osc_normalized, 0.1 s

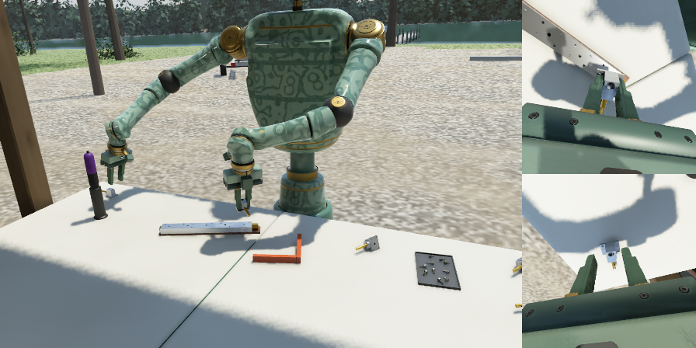R 370 -630 78, 1 -27 -96, 100 -7 3, 38. L 430 -43 95, -11 -11 -99, -72 69 0, 19. Base. Camera 1419 505 618, -84 -41 -35, -42 91 -4

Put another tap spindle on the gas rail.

[-0.001, -0.047, -0.041, -0.026, 0.015, -0.025, 0.31, 0.005, -0.002, -0.018, 0.024, -0.035, -0.107, 1.00, 0.000, 0.000, 0.000]
